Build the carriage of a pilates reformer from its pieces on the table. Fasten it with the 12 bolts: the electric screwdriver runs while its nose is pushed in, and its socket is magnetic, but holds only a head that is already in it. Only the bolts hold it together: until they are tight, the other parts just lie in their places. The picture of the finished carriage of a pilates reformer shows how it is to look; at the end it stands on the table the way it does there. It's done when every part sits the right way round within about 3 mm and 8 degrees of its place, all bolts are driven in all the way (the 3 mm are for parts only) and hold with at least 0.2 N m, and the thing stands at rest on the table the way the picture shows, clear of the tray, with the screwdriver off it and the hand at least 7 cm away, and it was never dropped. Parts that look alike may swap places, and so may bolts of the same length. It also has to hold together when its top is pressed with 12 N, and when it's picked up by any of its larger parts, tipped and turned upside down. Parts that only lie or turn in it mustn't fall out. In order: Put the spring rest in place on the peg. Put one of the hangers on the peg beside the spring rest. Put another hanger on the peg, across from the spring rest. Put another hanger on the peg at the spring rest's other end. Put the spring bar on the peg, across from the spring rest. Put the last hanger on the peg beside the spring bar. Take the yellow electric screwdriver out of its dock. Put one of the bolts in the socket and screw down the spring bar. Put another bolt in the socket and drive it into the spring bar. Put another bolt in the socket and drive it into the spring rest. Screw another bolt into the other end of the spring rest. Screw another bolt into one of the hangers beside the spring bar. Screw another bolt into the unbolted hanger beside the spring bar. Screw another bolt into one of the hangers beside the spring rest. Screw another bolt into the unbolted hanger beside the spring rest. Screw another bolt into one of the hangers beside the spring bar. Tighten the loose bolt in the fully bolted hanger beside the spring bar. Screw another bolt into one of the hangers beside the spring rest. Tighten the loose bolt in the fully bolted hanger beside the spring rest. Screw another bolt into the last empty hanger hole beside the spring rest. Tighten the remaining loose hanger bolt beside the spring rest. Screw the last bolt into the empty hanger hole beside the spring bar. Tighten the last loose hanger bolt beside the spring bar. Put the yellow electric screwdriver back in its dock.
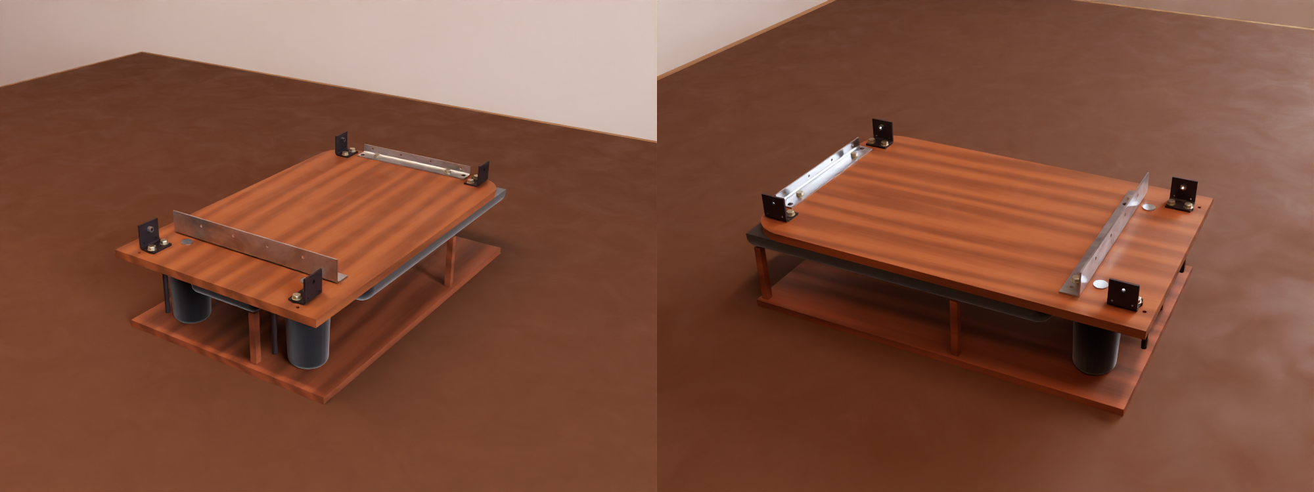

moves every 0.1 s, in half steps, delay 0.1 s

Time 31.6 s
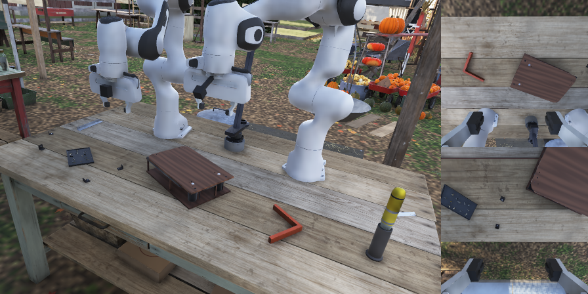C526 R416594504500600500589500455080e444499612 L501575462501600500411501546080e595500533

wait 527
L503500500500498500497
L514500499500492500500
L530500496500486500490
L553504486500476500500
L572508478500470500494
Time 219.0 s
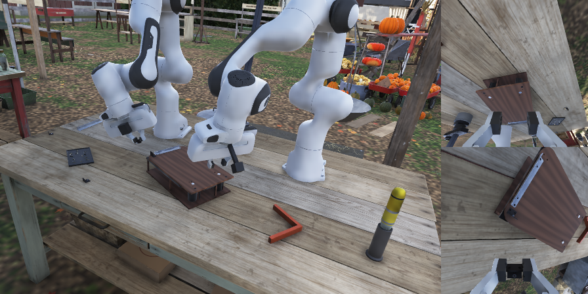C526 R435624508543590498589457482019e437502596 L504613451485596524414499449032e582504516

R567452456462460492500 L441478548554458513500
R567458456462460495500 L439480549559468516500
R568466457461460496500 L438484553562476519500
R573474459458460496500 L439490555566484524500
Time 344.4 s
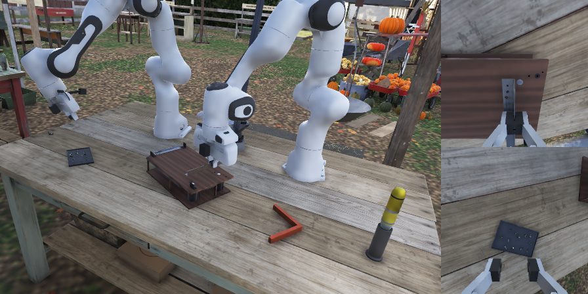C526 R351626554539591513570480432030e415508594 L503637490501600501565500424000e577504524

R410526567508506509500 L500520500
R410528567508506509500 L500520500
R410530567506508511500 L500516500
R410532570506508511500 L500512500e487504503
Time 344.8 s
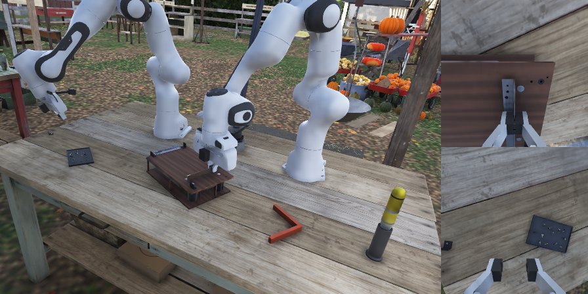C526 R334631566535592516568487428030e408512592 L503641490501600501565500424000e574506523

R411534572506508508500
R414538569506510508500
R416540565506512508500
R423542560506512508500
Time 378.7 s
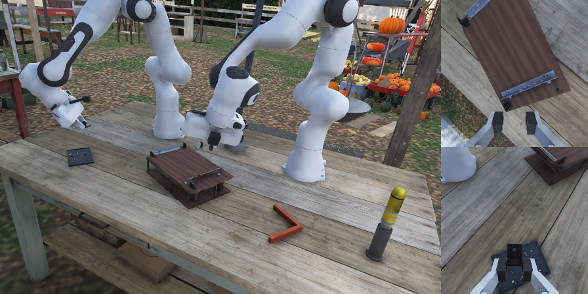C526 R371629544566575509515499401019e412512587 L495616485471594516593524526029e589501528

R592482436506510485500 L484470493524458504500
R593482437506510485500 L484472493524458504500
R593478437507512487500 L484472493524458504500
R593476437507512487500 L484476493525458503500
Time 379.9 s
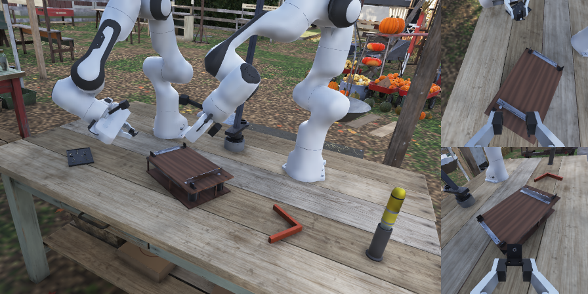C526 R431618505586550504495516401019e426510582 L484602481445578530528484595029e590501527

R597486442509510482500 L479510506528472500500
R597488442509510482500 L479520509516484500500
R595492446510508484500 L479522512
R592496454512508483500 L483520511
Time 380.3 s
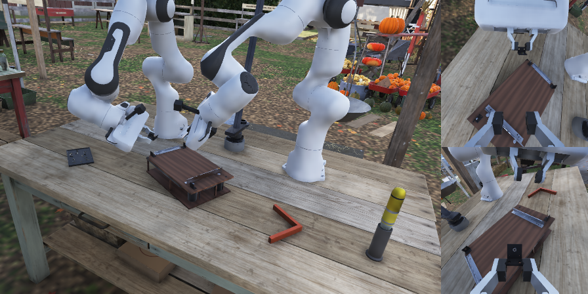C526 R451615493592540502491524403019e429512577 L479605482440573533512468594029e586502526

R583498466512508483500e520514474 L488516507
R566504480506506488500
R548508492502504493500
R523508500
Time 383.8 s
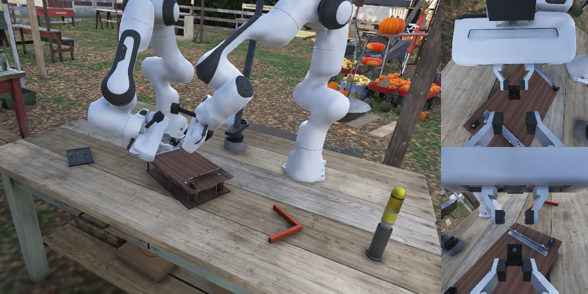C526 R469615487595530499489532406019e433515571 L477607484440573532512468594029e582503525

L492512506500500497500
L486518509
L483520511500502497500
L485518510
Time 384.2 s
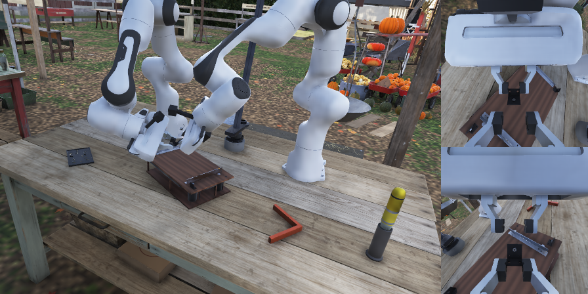C526 R469615487595530499489532406019e433515571 L475610485441574533512468594029e580503524

L488516507
L493512503
L494508502
L494506502
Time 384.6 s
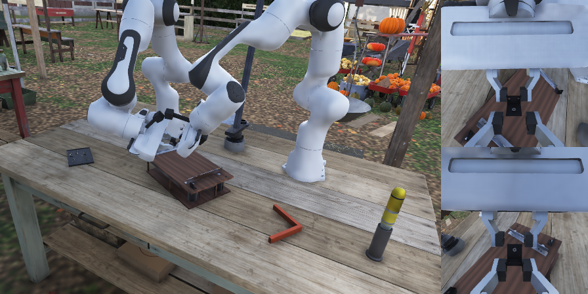C526 R469615487595530499489532406019e434515571 L473613486442574533513468594029e577505523

hold
hold
hold
L500500500500500500472
hold
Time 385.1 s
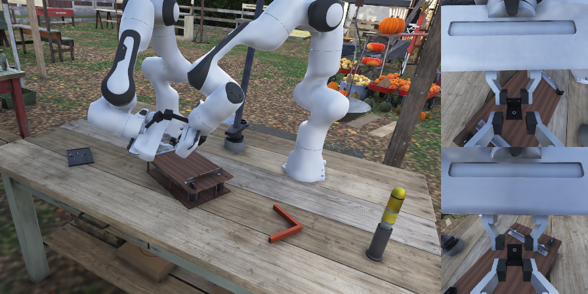C526 R469615487595530499489532406019e433515571 L472614486442574533513468594029e576505523

hold
hold
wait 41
R500500500500500500515
R500500500500500500511
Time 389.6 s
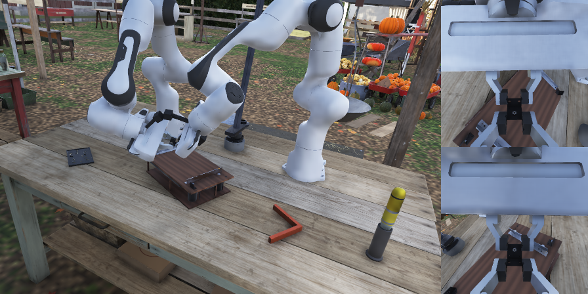C526 R469615487595530500489532406019e433515571 L472614486442574533513468594019e576505523

hold
hold
R497500500
R484494500
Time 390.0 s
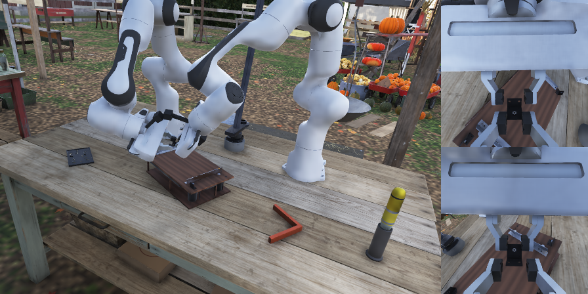C526 R469615487595530500489532406030e433515571 L472614487442574533513468594019e576505523

R466488499500500503500
R444484501502500512500
R429484508502498522494 L503500500
R415490520501498533500 L508502501496498495500
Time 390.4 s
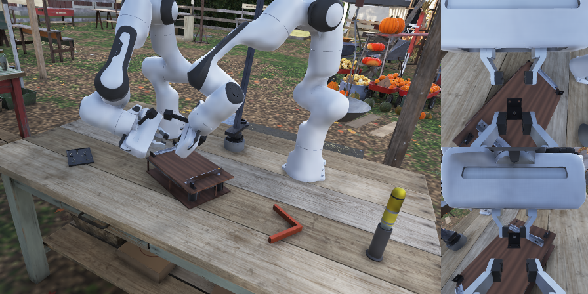C526 R460613487594535500488532406024e432514573 L473614486442574533513468594019e576505523

R409498530500496541496 L517504502492498491500
R404504534500496544500 L529510505491500482500
R404508537498494542496 L541516503488498476500
R403512540497492541500 L552516504486496470500
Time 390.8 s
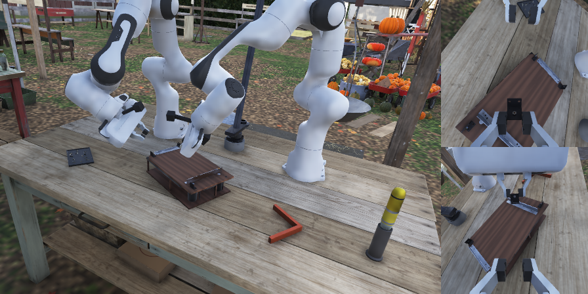C526 R441613493580560501481527406016e432509581 L477615487449581529509472595019e578504524

R402514544497492538496 L562516507484494464500
R402514544496490537500 L568516507483490463500
R400516542496488537497 L569518509485486463500
R405518541496486534500 L570516507488480466500
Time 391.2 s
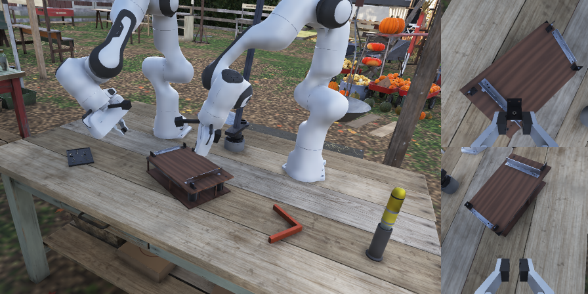C526 R420615502561579503481519404008e432506588 L490619488470594516497482598019e584502527

R406520545497486531500 L569516506489474468500
R404520550494484528500 L565518507490470472500
R401520552493482526500 L559522506494468477500
R403524552495480525500 L553522506496468483500
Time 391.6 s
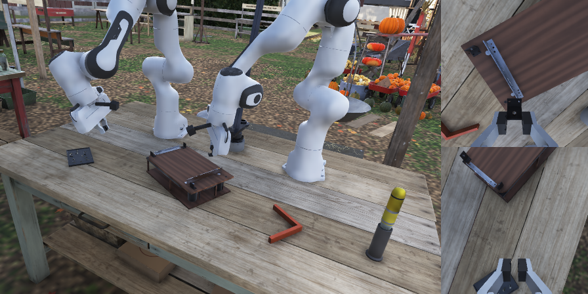C526 R399619511543590505489511401008e430504592 L504622490489599505474493596019e590500530

R405524551496478524503 L549520507497466487500
R405526548495476519503 L543522506497466490500
R404528547494476518503 L533526506498466491500
R406532545495472517497 L524528504499470496500
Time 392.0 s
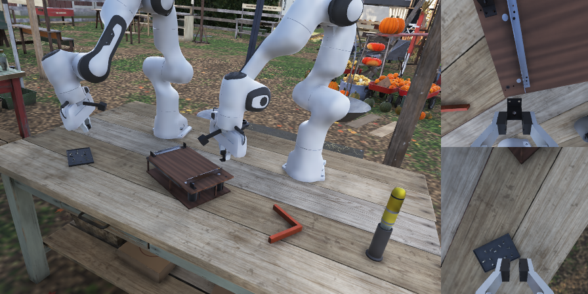C526 R379624522528596507504506400011e427505593 L514627491497600500450498587019e593500531

R409534543496470514500 L515530503500474497500
R413540542495468509500 L508532501500482500500
R419546543493466508500 L503534500500490500500
R432552537494464505500 L500532500
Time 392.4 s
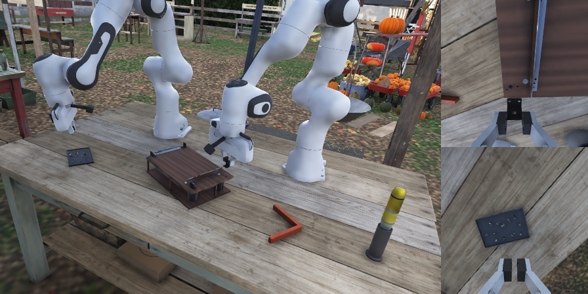C526 R360631531519598508526503403006e422507590 L517634492499600500436499577019e590500529

R446554528495464504500 L500530500
R470550517497476503500 L500524500
R489542506498488501500 L501518502
R500524500 L500510500
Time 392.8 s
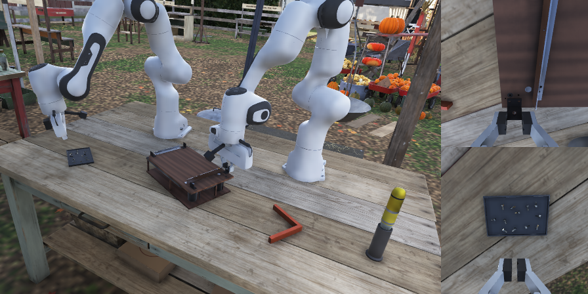C526 R351641536516598508545500411006e415512584 L517639492499600500435499576019e584502526

hold
R500500500498500501500 L500500500
hold
hold
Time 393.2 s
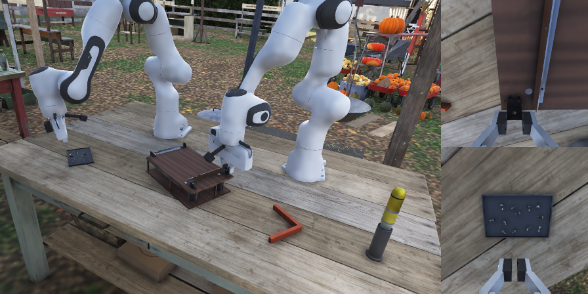C526 R351644536515599508546500411006e414513582 L517640492499600500436499576019e583502526

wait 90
L499504498
L499508498502500499500
L500508500
L500506500
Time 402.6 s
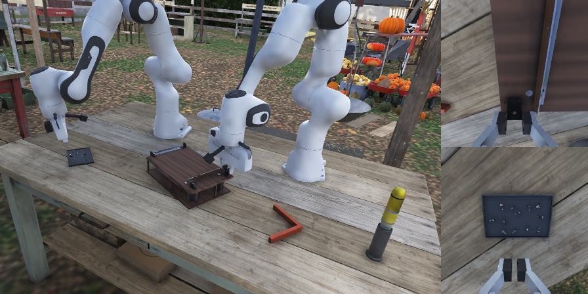C526 R351644536515599508546500411006e414513582 L517642492500600501436499576019e581503525

L500506500
L500506500
hold
L500502500500500500514
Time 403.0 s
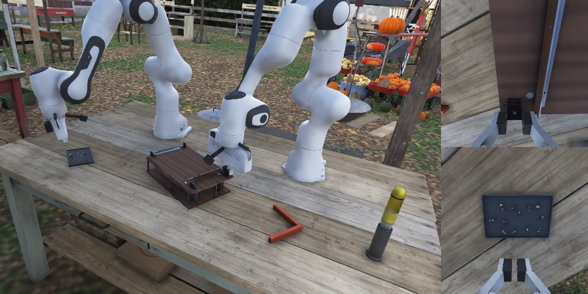C526 R351644536515599508546500411006e414513582 L517642492500600501435499576019e581503524

L500502500500500500506
hold
hold
hold
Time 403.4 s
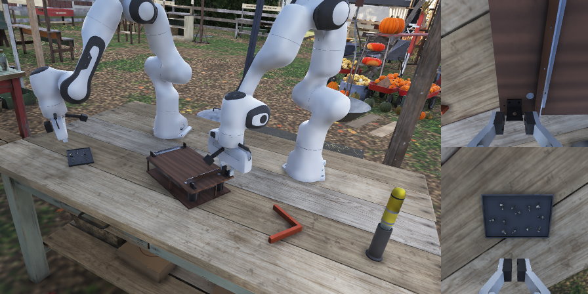C526 R351644536515599508546500411006e414513582 L517643492500600501435499576025e580503524

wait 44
L500494500
L502480499
L503462495500498500506
L512440483500494500500
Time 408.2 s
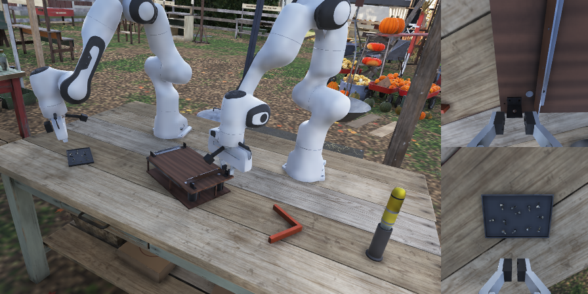C526 R351644536515599508546500411006e414513582 L517641492500600501436499576025e582503525

L522428467502490499513
L534428444502486499500e575488519
L548438425502486499506
L557444418500486500500
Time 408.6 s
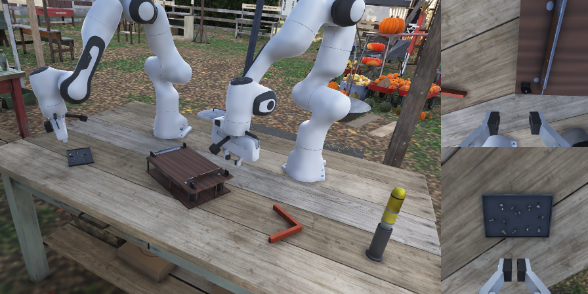C526 R351644536515599508546500411006e414513582 L521627485500600501431499572038e596500531

L561448417499486498506
L565450419499486498500
L568452419500486497506
L571454422502486499500
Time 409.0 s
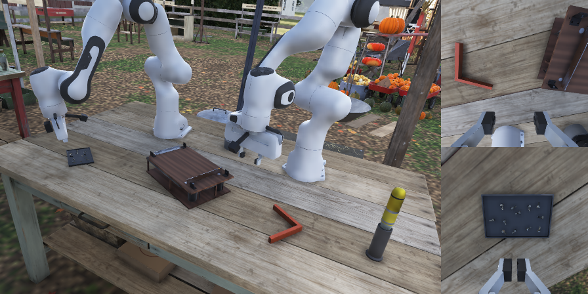C526 R351644536515599508546500411006e414513582 L534616468499600500424499565050e607499534

L572456424500486500507
L576460426499486498500
L577462427499486498506
L581462432500486497500
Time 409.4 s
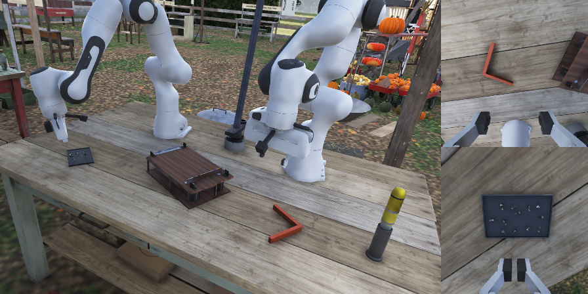C526 R351644536515599508546500411006e414513582 L552606451500600501417499556068e613500536

L585460434500484497500
L588462437499484498500
L590464440499486498500
L595464446499486498500
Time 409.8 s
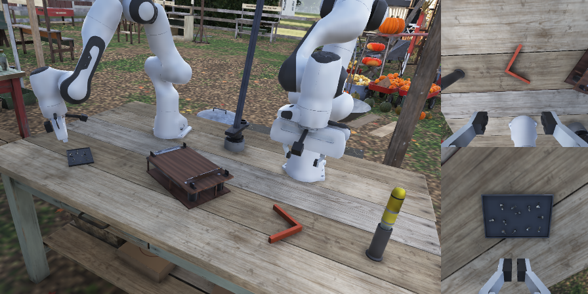C526 R351644536515599508546500411006e414513582 L570598437500600501411500547069e615500537

L599466454499484498505
L601468459499484498500
L599470464499484498500
L602472467502484499496
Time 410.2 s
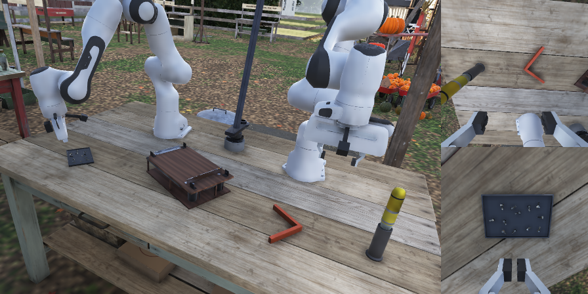C526 R351644536515599508546500411006e414513582 L591591428500600500407500537074e616500538

L605476471502484499500
L608480477499484498500e510502497
L604488483499482498500
L595504487499482498500
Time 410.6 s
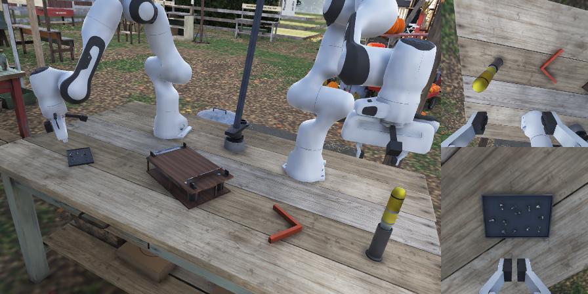C526 R351644536515599508546500411006e414513582 L610586423500600501404500527070e617501537

L579520493500482497500
L547530495499488498500
L516532497499494498500
L502520499
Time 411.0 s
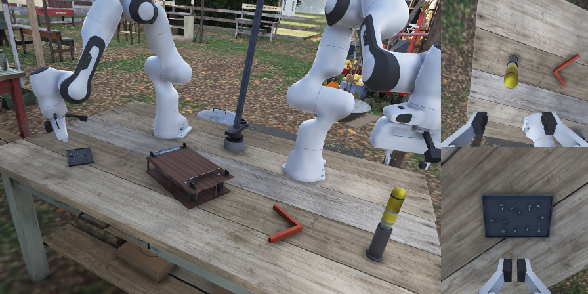C526 R351644536515599508546500411006e414513582 L627590421500600500401500515070e617500534

hold
hold
R500500500 L498500501
hold
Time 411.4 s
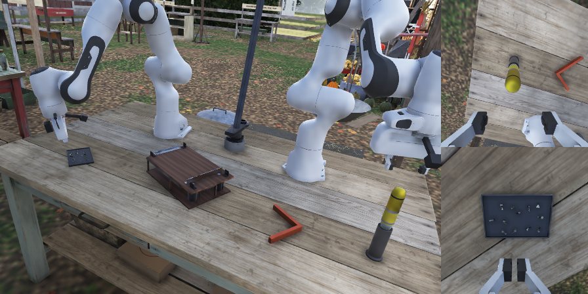C526 R351644536515599508546500411006e414513582 L627592421501600500401501514070e616500534

hold
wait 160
R503502503 L500506500500500500492
R510508512498498504500 L500520497
R520516525496498508500 L501536494500500500486
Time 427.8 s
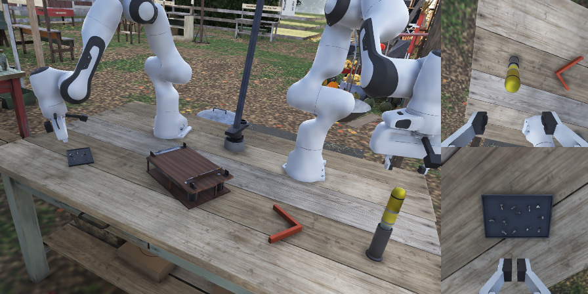C526 R351644536515599508546500411006e414513583 L627592421501600500401501514070e616500534

R534526539494496512500 L502552493
R541536547491494515500 L501562494
R539544545491494518500 L500562497
R530548537493496516500 L502554499500500500500
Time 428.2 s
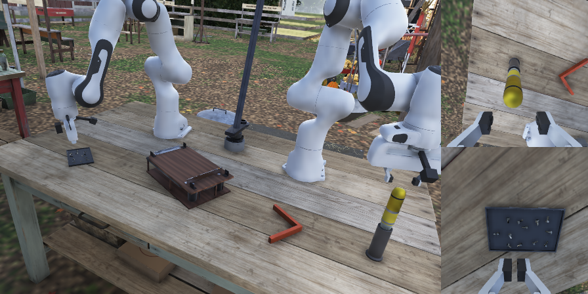C526 R358650544506600503549500413006e416511585 L627604420501600501401501514056e612501525

R518544519 L502546499
R503532507 L500538500
R498516501 L500530500
R500504500 L502520499
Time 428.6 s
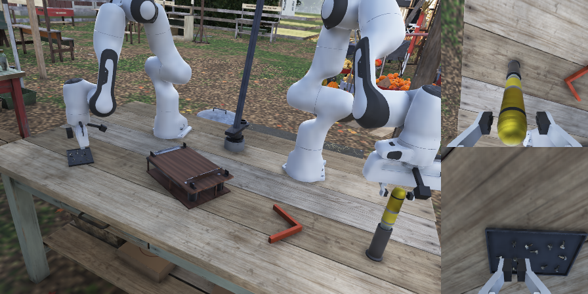C526 R361657548500600501551500414006e414513582 L627612420501600501401501515056e609501520

L502510499
hold
hold
L500500500500500500460
L500500500500500500460
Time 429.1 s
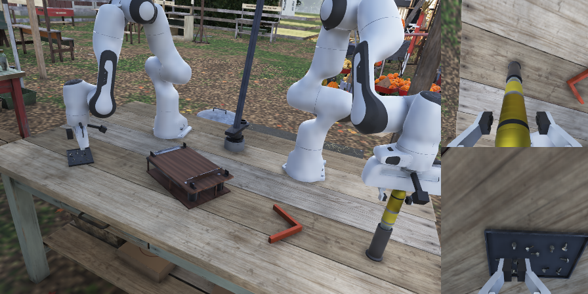C526 R361658548500600501551501414006e413514582 L627615420501600501401501514056e608501518

L500500500500500500460
L500500500500500500460
L500500500500500500461
hold
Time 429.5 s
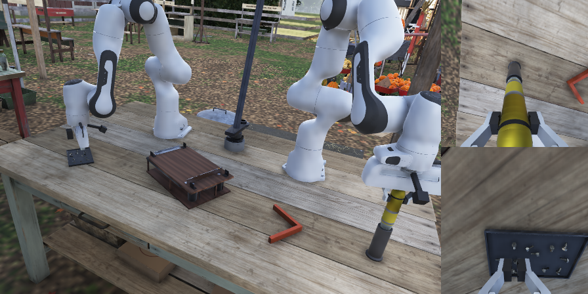C526 R361658548500600501551501414006e413514582 L627615420501600501401501514034e608501518

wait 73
R499506498
R497518500
R497524500
R498520501
